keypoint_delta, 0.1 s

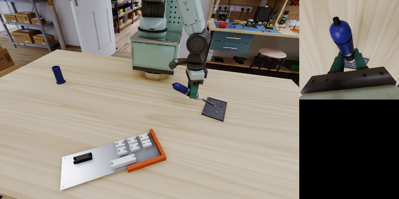R 197 389 559, 10 99 3, -1 -3 100, 32. Camera 1247, 2 61 79, 100 -3 0

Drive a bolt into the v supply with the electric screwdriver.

R506514491525495535521498471
